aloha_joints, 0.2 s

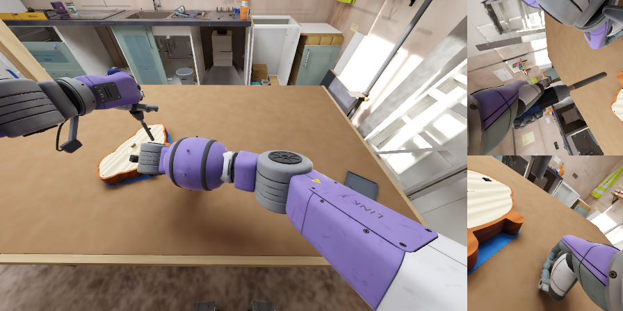R joints 91 -14 -89 64 25 -91 100, 519 164 763, 0 0 -100, 94 -34 0, 0, tips 18 39 107, 20 52 108, 6 44 67, -10 41 60. L joints 121 80 -95 125 24 -29 -9, 587 278 1037, 88 33 -34, -35 94 0, 0, tips 63 -97 79, 21 -37 82, 5 -33 71, -11 -31 64. Torso joints 377. Base. Head 0 50. Camera 180 0 1252, 64 0 -77, 0 -100 0
[2.108, 1.393, -1.659, 2.173, 0.414, -0.500, -0.163, 0.00, 0.063, -0.097, 0.079, 0.021, -0.037, 0.082, 0.005, -0.033, 0.071, -0.011, -0.031, 0.064, 1.596, -0.246, -1.551, 1.109, 0.432, -1.592, 1.743, 0.00, 0.018, 0.039, 0.107, 0.020, 0.052, 0.108, 0.006, 0.044, 0.067, -0.010, 0.041, 0.060, 0.377, 0.000, 0.000, 0.000, 0.000, 0.871]

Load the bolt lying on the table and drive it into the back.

[2.112, 1.393, -1.660, 2.174, 0.425, -0.502, -0.169, 0.00, 0.064, -0.096, 0.079, 0.021, -0.038, 0.076, 0.005, -0.035, 0.066, -0.011, -0.033, 0.060, 1.598, -0.245, -1.548, 1.114, 0.433, -1.596, 1.742, 0.00, 0.019, 0.047, 0.102, 0.021, 0.044, 0.103, 0.006, 0.044, 0.067, -0.010, 0.041, 0.060, 0.377, 0.000, 0.000, 0.000, 0.000, 0.871]
